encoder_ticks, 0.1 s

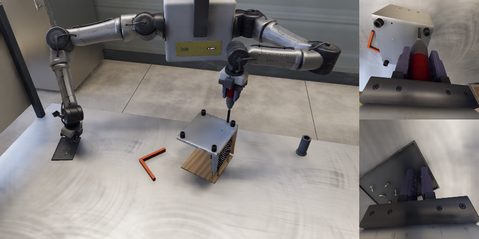R joints 41 87 -91 99 58 -57 -37, 260 -623 21, -13 -31 -94, -92 39 0, 12. L joints 88 34 -82 126 92 -97 56, 390 94 329, 0 0 -100, 59 81 0, 34. Torso joints 372. Base. Camera 1281 -154 960, -77 4 -64, 6 100 -1
2513,3037,1017,3177,2709,1402,1627,12,3051,2432,1115,3476,3099,949,2687,34,372,0,0,2048

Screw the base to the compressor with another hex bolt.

2512,3034,1016,3174,2707,1402,1629,12,3049,2435,1115,3474,3096,952,2682,0,372,0,0,2048
